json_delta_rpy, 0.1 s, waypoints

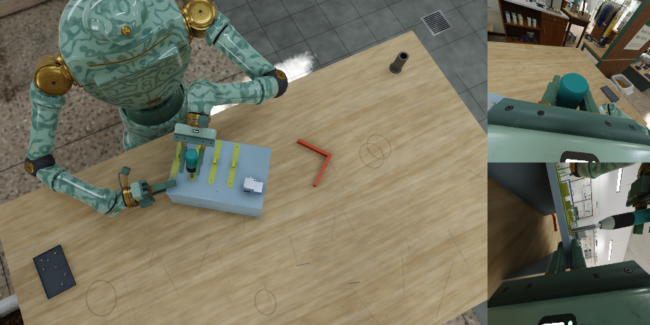R 532 -53 129, 15 99 1, -1 -1 100, 12. L 576 14 320, 78 -54 -32, -54 -84 12, 34. Base. Camera 943 8 1384, -29 13 -95, 43 90 0

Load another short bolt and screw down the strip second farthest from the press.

{"right": {"position": {"x": 0.1, "y": 1.2, "z": -4.6}, "rotation": {"roll": -0.6, "pitch": 0.8, "yaw": -0.1}, "grip": 0.00}, "left": {"position": {"x": 3.8, "y": 4.2, "z": -2.1}, "rotation": {"roll": -1.9, "pitch": 0.6, "yaw": -0.1}, "grip": 0.00}, "base": {"forward": 0.5, "left": 0.0, "turn_left": 0.0}}
